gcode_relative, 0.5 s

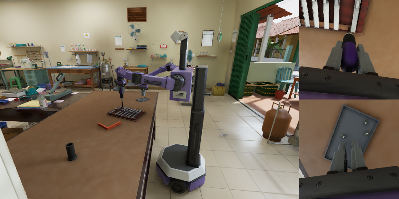R 523 -259 59, 0 35 -94, 100 -1 0, 14. L 619 91 182, 0 -1 -100, 98 -21 1, 30. Base. Camera -65 1325 581, 29 -90 -33, -95 -30 0

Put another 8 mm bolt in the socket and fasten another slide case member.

T1 G91 G1 X-9.2 Y-6.2 Z-3.2 A-10.0 B0.8 C-7.5 S14.9
T2 G91 G1 X0.4 Y0.2 Z24.9 A0.0 B0.0 C0.0 S0.0
